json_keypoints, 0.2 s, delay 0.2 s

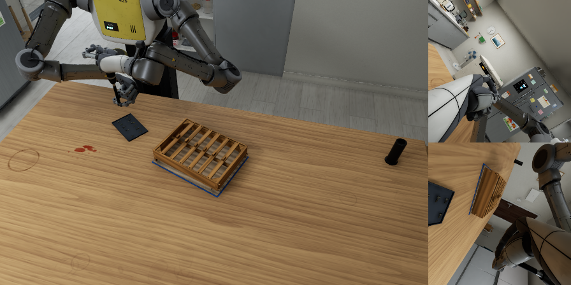R 498 144 938, 97 -8 -22, 9 100 2, 0, tips 19 45 122, 20 56 123, 7 48 71, -11 45 62. L 442 98 1159, -76 -65 4, -65 76 2, 0, tips 25 -82 121, 25 -87 104, 5 -39 71, -13 -38 69. Base. Camera 1395 764 1816, -66 -18 -73, -25 97 -1
{"right": {"points": [381.8, 153.9, 964.7, 497.5, 133.8, 938.1, 499.4, 153.7, 938.6], "thumb": [18.8, 45.3, 122.2], "index": [20.1, 56.4, 123.1], "middle": [7.2, 47.7, 70.6], "ring": [-11.0, 45.5, 62.4]}, "left": {"points": [533.3, 175.8, 1154.4, 435.8, 105.3, 1159.0, 448.8, 90.1, 1158.5], "thumb": [24.9, -81.8, 120.9], "index": [25.2, -86.6, 104.0], "middle": [5.5, -38.6, 71.4], "ring": [-12.8, -37.8, 68.9]}, "base": [0.0, 0.0, 0.000]}

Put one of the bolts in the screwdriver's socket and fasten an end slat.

{"right": {"points": [381.5, 153.8, 951.1, 497.2, 133.7, 924.4, 499.1, 153.6, 924.9], "thumb": [18.8, 50.3, 119.7], "index": [20.5, 51.5, 121.1], "middle": [7.2, 47.8, 70.2], "ring": [-11.0, 45.5, 62.8]}, "left": {"points": [533.3, 175.7, 1155.1, 435.8, 105.3, 1159.6, 448.8, 90.1, 1159.2], "thumb": [28.2, -95.3, 109.7], "index": [24.9, -80.1, 103.8], "middle": [5.7, -41.9, 65.7], "ring": [-12.8, -39.4, 65.7]}, "base": [0.0, -0.2, 0.000]}
